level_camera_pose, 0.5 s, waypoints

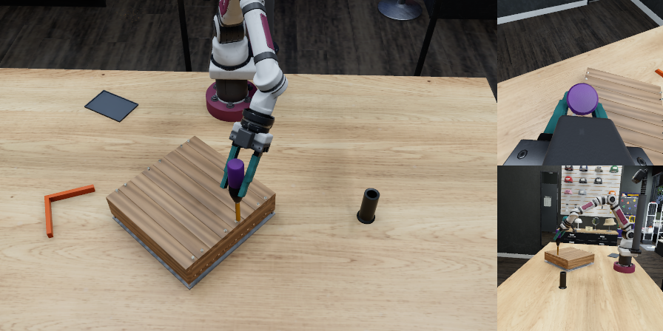R -42 846 701, -33 79 -52, -84 0 54, 36. Camera 1080, -1 74 67, 100 1 0
R490711425467579448416500554036

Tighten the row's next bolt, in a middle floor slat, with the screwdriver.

R489712425466578448416500554001
